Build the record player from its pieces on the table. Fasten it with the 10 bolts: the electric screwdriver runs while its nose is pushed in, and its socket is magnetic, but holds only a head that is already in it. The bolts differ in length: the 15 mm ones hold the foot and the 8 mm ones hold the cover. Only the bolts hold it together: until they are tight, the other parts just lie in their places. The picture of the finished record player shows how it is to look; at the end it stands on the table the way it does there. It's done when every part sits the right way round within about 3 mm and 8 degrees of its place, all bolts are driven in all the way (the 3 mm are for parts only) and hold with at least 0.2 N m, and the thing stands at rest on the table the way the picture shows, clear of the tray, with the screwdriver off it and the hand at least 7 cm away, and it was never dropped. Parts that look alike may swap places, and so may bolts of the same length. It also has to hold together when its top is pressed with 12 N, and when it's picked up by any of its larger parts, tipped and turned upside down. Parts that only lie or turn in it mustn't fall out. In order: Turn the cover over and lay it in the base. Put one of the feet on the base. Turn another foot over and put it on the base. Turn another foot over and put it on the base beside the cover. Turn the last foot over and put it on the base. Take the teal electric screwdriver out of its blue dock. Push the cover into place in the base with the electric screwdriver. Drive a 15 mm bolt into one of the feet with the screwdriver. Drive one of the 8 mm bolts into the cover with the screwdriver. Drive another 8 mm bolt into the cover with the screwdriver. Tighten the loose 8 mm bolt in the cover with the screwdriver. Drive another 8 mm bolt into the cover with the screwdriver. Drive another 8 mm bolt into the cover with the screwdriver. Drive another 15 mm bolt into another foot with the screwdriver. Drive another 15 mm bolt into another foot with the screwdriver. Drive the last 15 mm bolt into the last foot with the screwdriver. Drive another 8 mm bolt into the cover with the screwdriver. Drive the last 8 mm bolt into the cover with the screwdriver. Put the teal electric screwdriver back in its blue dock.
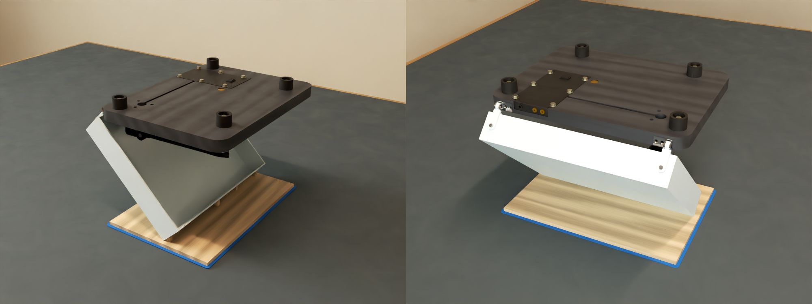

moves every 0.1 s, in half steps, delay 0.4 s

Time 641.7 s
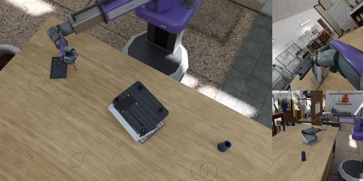C567 R420764408595503468468489406000t536565602i518532574m506529574r492526568l480527570e404767461

R458534529500496500500
R471528522
R485518512500498502500
R495512505l502499479
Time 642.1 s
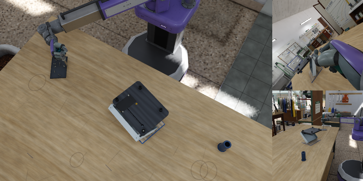C567 R404772420596502471471490405000t536565602i518532574m506529574r492526568l480527570e388773469

hold
hold
R502498500
hold
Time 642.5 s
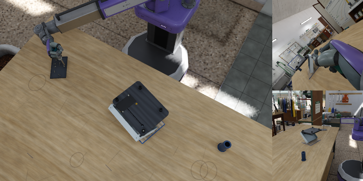C567 R397778424596501473473490404000t536565602i518532574m506529574r492526568l480527570e380779472

Rt498503498
hold
Rl503500479
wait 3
Rt499502499
hold
